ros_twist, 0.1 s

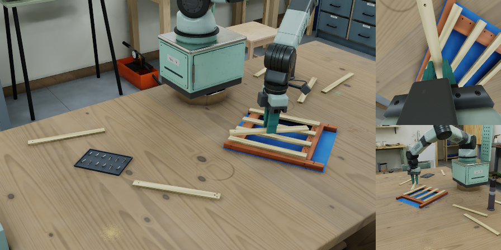R 446 -79 92, -2 -3 -100, -90 43 1, 20. Camera 1258 -960 778, -71 50 -50, 58 82 0

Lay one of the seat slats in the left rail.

twist: {linear: {x: -0.012, y: 0.016, z: -0.025}, angular: {x: -0.04, y: -0.02, z: -0.74}}
gripper: {position: 0.000}
